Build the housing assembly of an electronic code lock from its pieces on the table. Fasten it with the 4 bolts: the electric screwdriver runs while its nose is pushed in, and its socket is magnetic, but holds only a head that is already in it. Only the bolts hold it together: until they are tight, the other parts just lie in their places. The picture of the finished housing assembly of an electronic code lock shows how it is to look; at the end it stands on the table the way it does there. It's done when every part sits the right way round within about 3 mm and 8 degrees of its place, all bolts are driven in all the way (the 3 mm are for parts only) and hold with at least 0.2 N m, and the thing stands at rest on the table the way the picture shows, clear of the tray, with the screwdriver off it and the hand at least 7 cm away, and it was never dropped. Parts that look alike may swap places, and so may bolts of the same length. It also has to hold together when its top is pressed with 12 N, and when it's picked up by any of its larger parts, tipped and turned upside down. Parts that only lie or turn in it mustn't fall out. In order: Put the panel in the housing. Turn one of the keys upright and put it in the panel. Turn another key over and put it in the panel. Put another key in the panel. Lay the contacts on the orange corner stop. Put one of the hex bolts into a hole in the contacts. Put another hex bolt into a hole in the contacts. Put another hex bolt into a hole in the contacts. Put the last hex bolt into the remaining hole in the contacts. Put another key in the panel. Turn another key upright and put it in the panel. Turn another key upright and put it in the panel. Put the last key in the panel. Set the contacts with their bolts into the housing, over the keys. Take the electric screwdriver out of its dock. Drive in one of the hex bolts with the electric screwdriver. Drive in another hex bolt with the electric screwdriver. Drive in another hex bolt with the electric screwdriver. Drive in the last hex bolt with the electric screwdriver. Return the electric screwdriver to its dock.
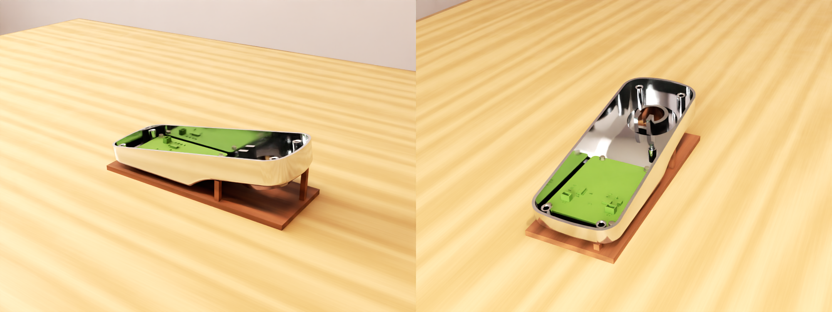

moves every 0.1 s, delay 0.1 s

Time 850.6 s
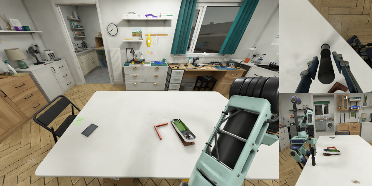C533 R651647320499600500449499414048e576536300 E501533

R499509499
R500504500
R500501500
hold
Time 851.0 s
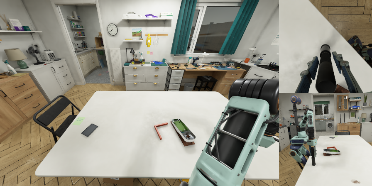C533 R651650319499600500449499414048e577537301 E501533

R500500500500500500467
hold
hold
hold
hold
